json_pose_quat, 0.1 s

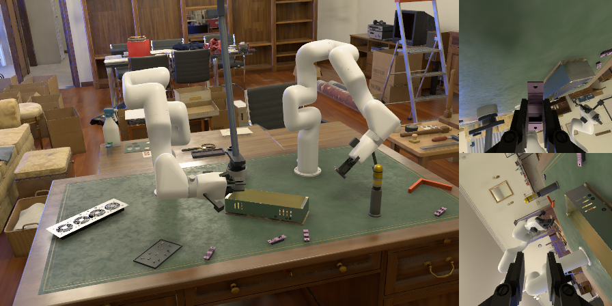R 491 -116 196, 2 100 -9, -42 -8 -90, 26. L 360 363 135, -1 -73 -69, 91 -29 30, 16. Camera 1867 -446 856, -91 20 -36, 24 97 -5
{"right": {"position": [0.491, -0.116, 0.196], "rotation": [0.659, -0.720, 0.167, 0.140], "gripper": 0.026}, "left": {"position": [0.360, 0.363, 0.135], "rotation": [0.331, 0.775, 0.494, -0.215], "gripper": 0.016}}

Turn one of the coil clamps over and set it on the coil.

{"right": {"position": [0.498, -0.102, 0.200], "rotation": [0.690, -0.691, 0.158, 0.149]}, "left": {"position": [0.378, 0.312, 0.144], "rotation": [0.387, 0.777, 0.444, -0.222], "gripper": 0.000}}
